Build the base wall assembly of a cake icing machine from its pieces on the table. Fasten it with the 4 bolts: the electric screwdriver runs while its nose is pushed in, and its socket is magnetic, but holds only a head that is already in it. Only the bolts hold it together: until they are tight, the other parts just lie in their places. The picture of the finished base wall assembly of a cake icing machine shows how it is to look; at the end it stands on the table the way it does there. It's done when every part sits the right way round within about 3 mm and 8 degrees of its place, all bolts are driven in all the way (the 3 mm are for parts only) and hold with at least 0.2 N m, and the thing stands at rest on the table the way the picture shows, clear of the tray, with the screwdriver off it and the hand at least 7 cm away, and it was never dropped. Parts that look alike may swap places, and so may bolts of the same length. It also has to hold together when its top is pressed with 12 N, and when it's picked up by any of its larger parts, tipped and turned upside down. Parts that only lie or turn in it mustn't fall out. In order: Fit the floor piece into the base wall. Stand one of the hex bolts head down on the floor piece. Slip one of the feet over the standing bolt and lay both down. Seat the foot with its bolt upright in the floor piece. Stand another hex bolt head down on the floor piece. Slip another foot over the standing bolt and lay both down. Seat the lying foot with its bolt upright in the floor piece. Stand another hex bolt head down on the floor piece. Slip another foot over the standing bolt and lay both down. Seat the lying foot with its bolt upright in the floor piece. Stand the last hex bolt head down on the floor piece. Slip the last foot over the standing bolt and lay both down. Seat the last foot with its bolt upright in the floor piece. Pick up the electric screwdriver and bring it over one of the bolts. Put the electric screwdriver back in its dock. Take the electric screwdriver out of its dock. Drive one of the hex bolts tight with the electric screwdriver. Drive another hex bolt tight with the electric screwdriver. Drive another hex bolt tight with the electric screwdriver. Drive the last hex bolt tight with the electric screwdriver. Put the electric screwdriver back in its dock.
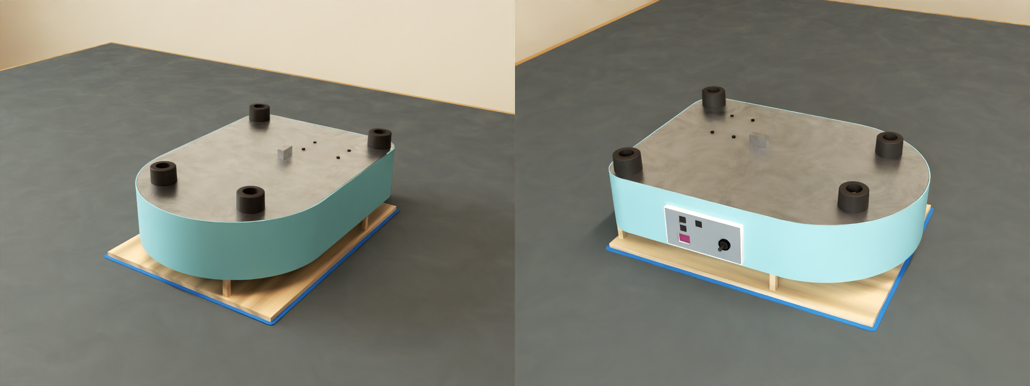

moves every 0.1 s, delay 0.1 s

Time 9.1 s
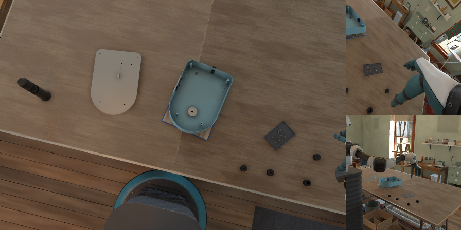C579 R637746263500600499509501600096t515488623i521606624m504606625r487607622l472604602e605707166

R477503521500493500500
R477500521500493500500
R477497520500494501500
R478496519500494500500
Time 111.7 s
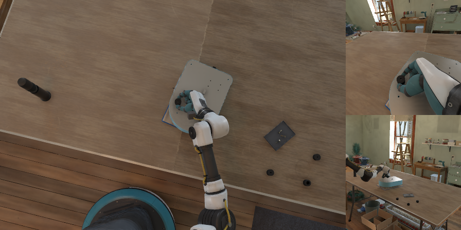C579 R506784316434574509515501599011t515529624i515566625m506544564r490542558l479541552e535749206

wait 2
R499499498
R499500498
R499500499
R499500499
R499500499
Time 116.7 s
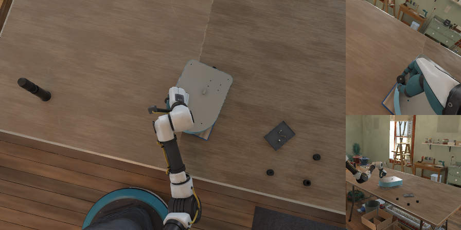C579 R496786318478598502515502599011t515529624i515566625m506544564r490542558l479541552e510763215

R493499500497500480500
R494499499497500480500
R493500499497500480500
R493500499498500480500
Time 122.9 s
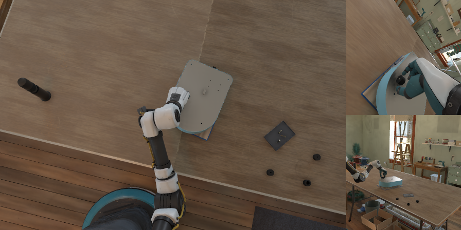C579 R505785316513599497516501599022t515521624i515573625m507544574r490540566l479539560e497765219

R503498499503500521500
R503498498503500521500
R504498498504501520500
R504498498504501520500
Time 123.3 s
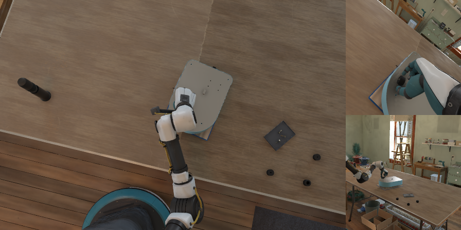C579 R505786316486599501515501599022t515521624i515573625m507544574r490540566l479539560e511762215

R503499498504500521500
R503499498503500521500
R503500498503500520500
R503500499504500520500
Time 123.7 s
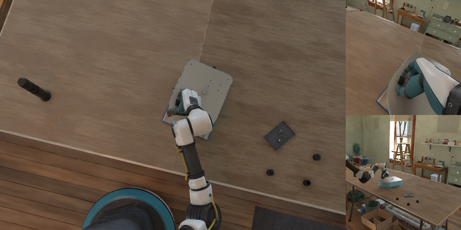C579 R505786316459591506516501599022t515521624i515573625m507544574r490540566l479539560e525756210

R503500499504500520500
R503500498503500520500
R502500498503500518500
R502499499503500514500
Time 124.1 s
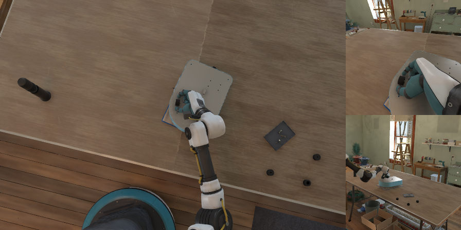C579 R506786316438578509515501599022t515521624i515573625m507544574r490540566l479539560e532751206

R501499499502500509500
R500499499501500505500
hold
hold
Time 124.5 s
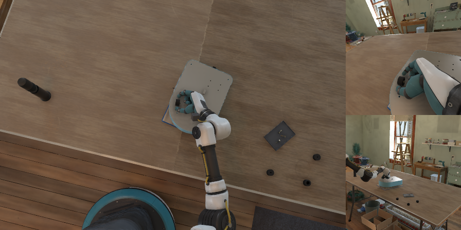C579 R506786316427568511515500599022t515521624i515573625m507544574r490540566l479539560e535749205

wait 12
R499499498
R499500498
hold
hold
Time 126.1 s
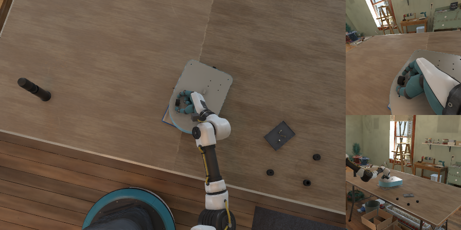C579 R506786316427568511515500599022t515521624i515573625m507544574r490540566l479539560e535749205

hold
Rt500505500i500496500
hold
Ri500496500
Rt500504500i500496500
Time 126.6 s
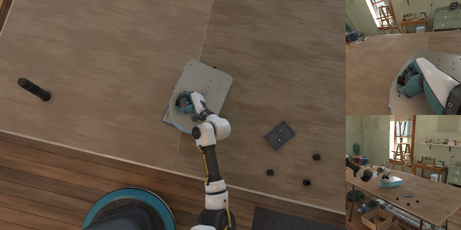C579 R506786316427568511515500599017t515525624i515570625m507544574r490540566l479539560e535749205

Rt500504500i500496500
Rt500504500i500496500
Rt500499500i500499500
Rt500503499i501496499r500500499l500500499
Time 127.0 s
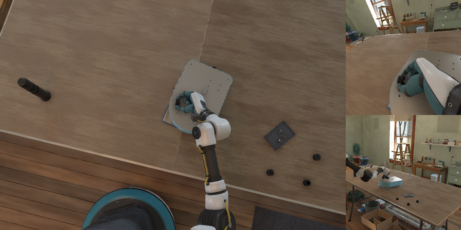C579 R506786316427568511515500599012t515528625i515567626m507544574r490540566l479539560e535749205

Rt500507498i501493498m500500497r500500497l500500497
hold
Rm500500497r500500497l501500497
Rm500500497r500500497l501501497
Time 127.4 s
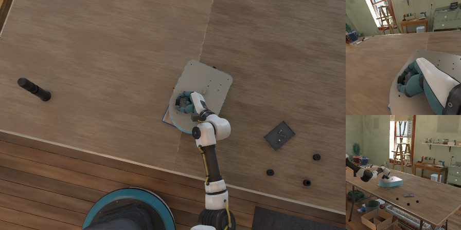C579 R506786316427568511515500599011t515528624i515566625m507544571r490540563l479539557e535749205

Rm500500497
Rt501507499m500500497r500500497l500501498
Rm500500497r500501497l500501498
Rm500500497
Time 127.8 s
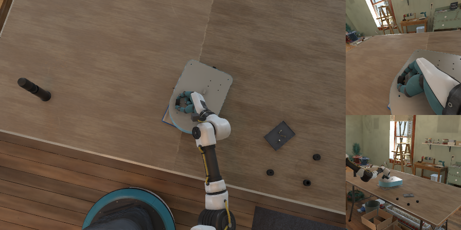C579 R506786316427568511515500599011t515529624i515566625m507544568r490540560l479540554e535749205

Rl500501499
Rm500501498r500501499
hold
Rr500501499
Rr500501499
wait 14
Rt502507498
hold
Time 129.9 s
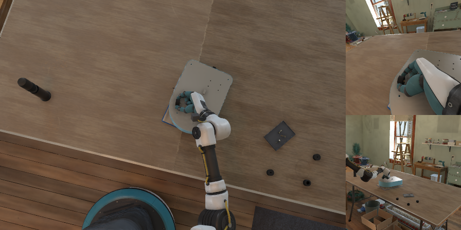C579 R506786316427568511515500599011t515529624i515566625m507545564r490542557l479541552e535749205

R499498499499500499500t501509497i501491498
R498497499499500496500t501515496i502485496
R497496500499500491500t501516495i502484495l500500499
R496495500498500486500m500500499r500501499
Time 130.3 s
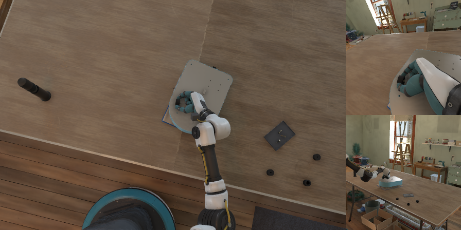C579 R506786316428568511515501599011t516529624i515566625m507545564r490542557l479541552e534750205

R495495500497500483500i503484495
R494495499497500481500l500501499
R493495500497500480500
R493496500497500480500
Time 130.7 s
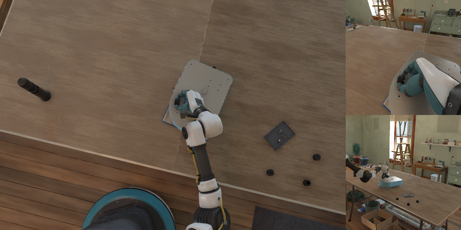C579 R505786316445583508516501599010t516530624i516566625m507545563r490543557l478541551e530753207

R493496500497500480500
R493496500497500480500
R493497500497500480500
R493497500497500480500r499500499
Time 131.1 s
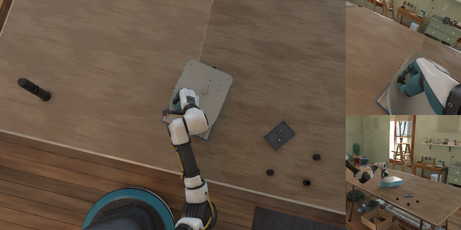C579 R504785316470595504516501599010t516530624i516566625m507545563r490543556l478542551e520759212

R493497500496500480500
R493497500496500480500
R492498500497500480500
R493498500497500480500
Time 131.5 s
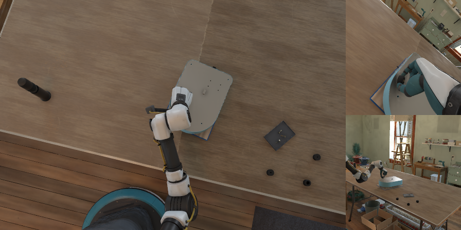C579 R503785317493600500516501599010t516530624i516566625m507545563r490543556l478542551e505763218

R493497500497500480500
R495495499497500480500
R495494499497500480500
R496493499497500480500t500514496
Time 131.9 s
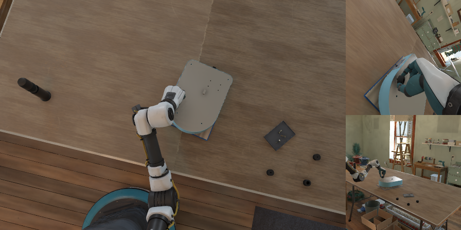C579 R501784317523597495517501599008t516531624i516564625m507545563r489543556l478542551e490766221

R495492500497499480500
R496492500497499480500
R496492499497500480500
R497492498498500481500t502514496
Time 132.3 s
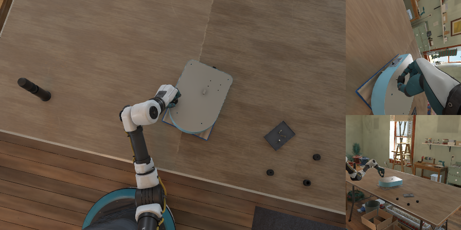C579 R501782317546589492516501599008t515531624i516564625m507545563r489543555l478542551e479765223

R499493496498498483500
R507495491499495489500
R514498486500493495500
R519499483500492498500
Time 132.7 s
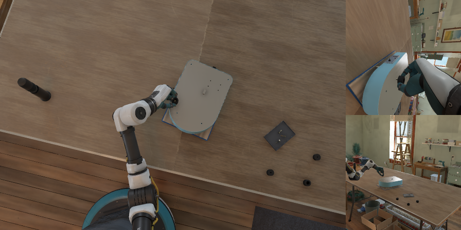C579 R501779316566575490515500599008t516531624i516564625m507545563r489543555l478542551e474766222

R518500482500492499500
R518499483500491500500
R517499484500491500500
R517499484500492500500
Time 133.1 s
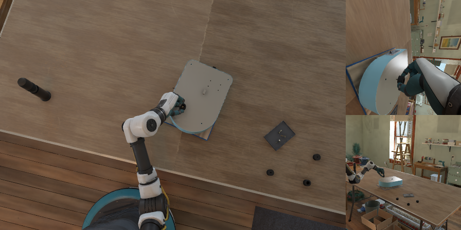C579 R509780310569572497504500600008t516531624i516564625m507545563r489543555l478542551e484772213

R517500484500492500500
R519499484500492500500
R520498484500491500500
R519498484500491500500
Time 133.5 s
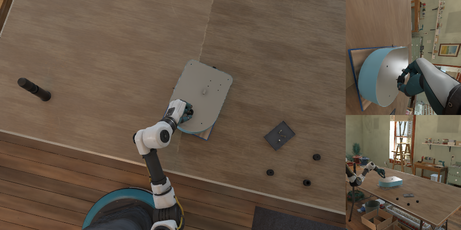C579 R517780304569572507490500600008t516531624i516564625m507545563r489543555l478542551e498773205

R519498484500491500500
R519498483500492500500
R517499484500492500500
R512503488499494501500
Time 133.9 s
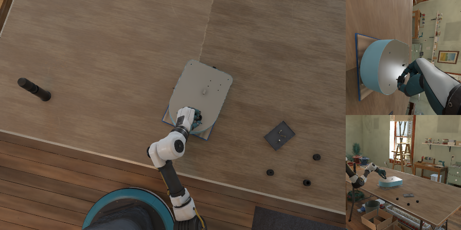C579 R525780298567572515478500598008t516531624i516564625m507545563r489543555l478542551e517769195

R507505492499496501500t502514496i501486496
R502503497
R500500499
hold
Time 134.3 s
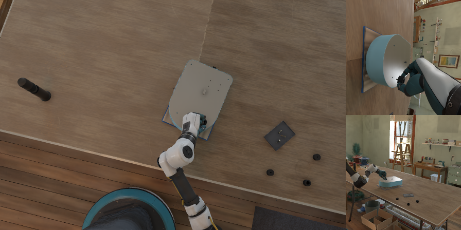C579 R529782295566573519472501596008t516532624i515564625m507545563r489543555l478542551e529762189

hold
hold
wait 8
Rt500514496
hold
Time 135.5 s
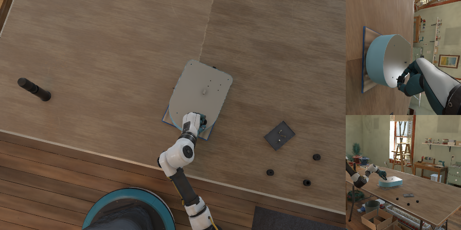C579 R529782295566573519472501596007t516532624i515564625m507545563r489543555l478542551e529762189

R498500499501500499500t500511497i502488497
R495504498503500497500t501509497i502490497
R494507498503500497500t501508498i502492498
R495508498502500498500t500507498i501493498
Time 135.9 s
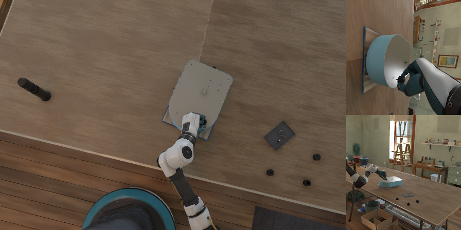C579 R528783295567572520472499596008t516531624i515564625m507545563r489543555l478542551e527764189

R498506500t500506498
R501504500i500494498
R501501500
R501499500t501506499i501495499
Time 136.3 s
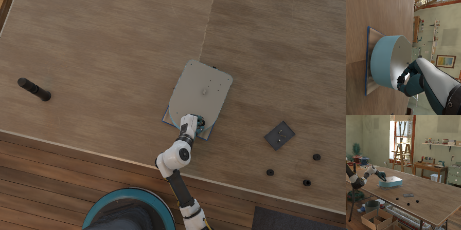C579 R528786294568570521472498596009t515531624i515564625m507545563r489543555l478542551e524767187

R501499501r500500501
Rl500499501
R500499500i500494499
R498500499m500500501
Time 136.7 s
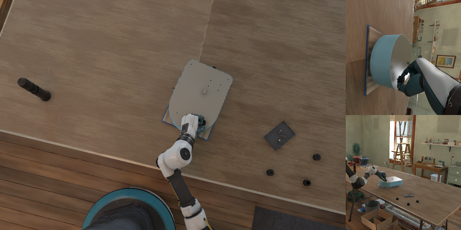C579 R528786295568570521472498596009t516531624i516565625m507545563r489543556l478542551e524766187

R498500498
Rt500506498i501493498
R499498499
hold
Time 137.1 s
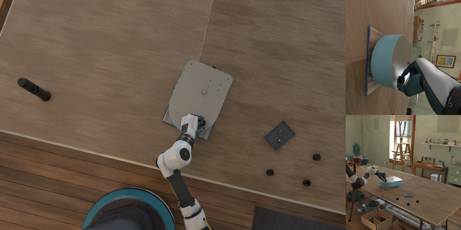C579 R528787295568570521472498596008t516531624i515565625m507545564r489543556l478541552e524766187

hold
Rt500507499
hold
hold
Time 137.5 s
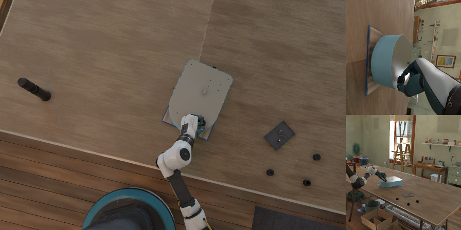C579 R528787295568570521472498596009t516531624i515564625m507545564r489543556l478541552e524766187

hold
hold
hold
hold
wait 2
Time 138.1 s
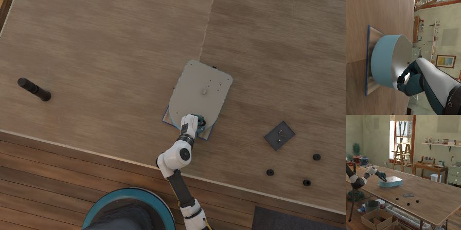C579 R528787295568570521472498596009t515531624i515564625m507545564r489543556l478541552e524766187

hold
R499499500
R498500500498500500500
R497501500
R498501500
R499501500
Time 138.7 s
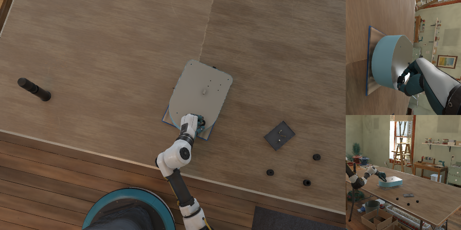C579 R528787295568571520472500596009t515531624i515564625m507545564r489543556l478541552e523767188

hold
R499500499
R499501499
Rt501507498
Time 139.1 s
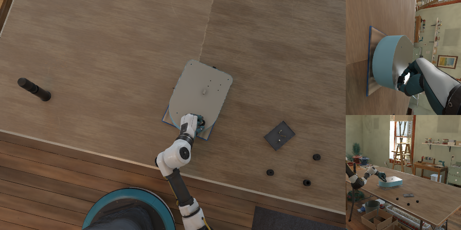C579 R528788295568571520472500596009t515531624i515564625m507545564r489543556l478541552e523767188

R499498499
hold
hold
Ri501495499
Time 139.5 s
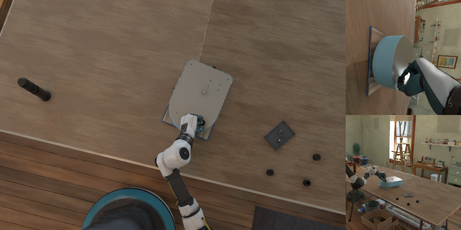C579 R527788295568571520472500596006t515532624i515563625m507545564r489543557l478541552e523767188

hold
hold
Rt500504499i500496499
Rt500501500i500498500
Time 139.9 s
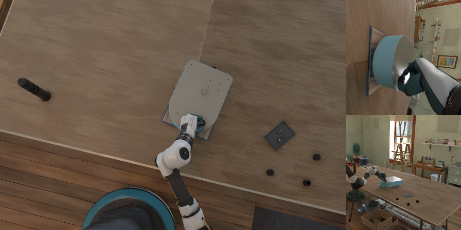C579 R528788295568571520472500596006t515532624i516563625m507545564r489543557l478541552e523767188

Rt500499500i500501500
Rt500497500i500503500
Rt500495500i500505500
Rt500490500i500509500m500499504r500498504l500499503
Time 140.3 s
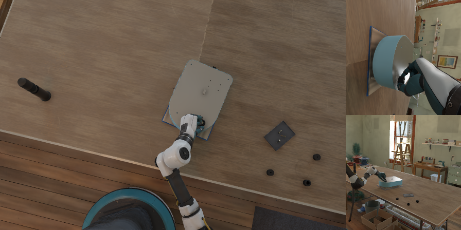C579 R528788295568571520472500596009t515531624i515565625m507545564r489543557l478541552e523767188

R500498500i500507500m500500506r500499505l501498505
Rm499500506r500499505l501498505
Rm499500506r501499505l500499504
Rr501499504l500500503
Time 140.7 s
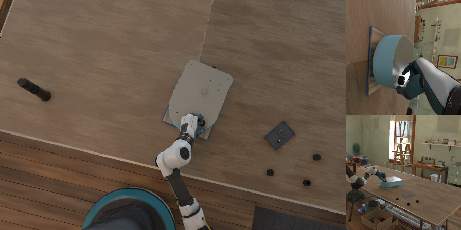C579 R528788295568571520472500596022t515522624i515573625m507544569r489542561l479539556e523767188

Rm500500502r500499503
Rm500500501
Rm500500501r500500501
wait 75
Rt500499501i500501501
Rt500494502i499507502
Rt500483502i499518502
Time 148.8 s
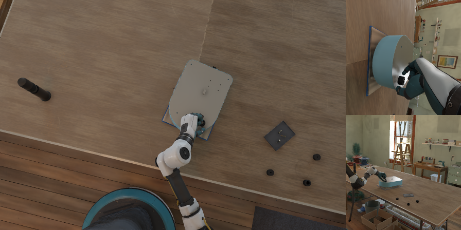C579 R528788295568571520472500596023t515521624i515574625m506544574r490540566l479539559e523767188

Rt500474500i500526499
Rt500475497i501523496
Rt500483497
hold
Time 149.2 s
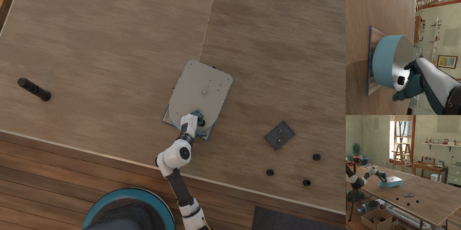C579 R528788295568571520472500596056t515499626i515597626m506544574r490540566l479539559e523767188

hold
hold
hold
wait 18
R499496499
